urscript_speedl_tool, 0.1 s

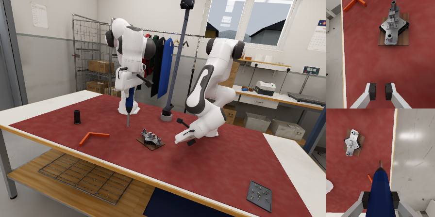R -129 216 730, 0 100 1, -32 1 -95, 34. L 148 462 758, -65 75 16, 55 30 78, 15. Camera 576, 5 35 94, 99 -13 0

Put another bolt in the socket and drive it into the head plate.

speedl(in_tool([0.001, 0.017, -0.005, 0.01, 0.00, -0.02]), a=5) # right
rq_move(178) # right
speedl(in_tool([-0.175, 0.064, -0.125, -0.32, -0.41, 0.72]), a=5) # left
rq_move(206) # left
